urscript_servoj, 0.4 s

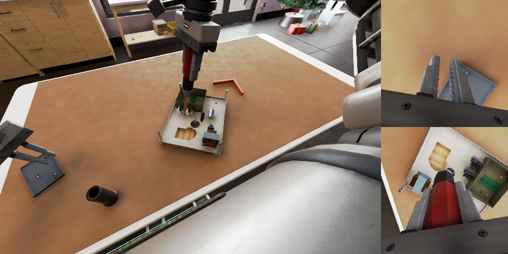R joints 114 49 -100 107 -68 87 -38, 414 -173 1040, -1 15 -99, 100 9 0, 31. L joints 68 61 -74 87 -80 85 -115, 443 302 863, -13 -32 -94, -68 72 -15, 15. Torso joints 386. Base. Head -25 54. Camera 107 -31 1249, 53 -25 -81, -42 -91 0
servoj([1.9889, 0.8558, -1.7404, 1.8641, -1.1796, 1.5145, -0.6631]) # right
rq_move(183) # right
servoj([1.1831, 1.0649, -1.2957, 1.5224, -1.3947, 1.4787, -2.0023]) # left
rq_move(220) # left
set_torso([0.386])
set_base([0.000, 0.000, 0.0000])
set_head([-0.4373, 0.9440])

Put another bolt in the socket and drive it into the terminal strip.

servoj([1.9535, 0.9553, -1.8005, 1.9106, -1.3186, 1.5550, -0.7281]) # right
rq_move(254) # right
servoj([1.1786, 1.0867, -1.3501, 1.4433, -1.6613, 1.4438, -2.5193]) # left
set_base([0.000, 0.000, 0.0001])
set_head([-0.4353, 0.9439])
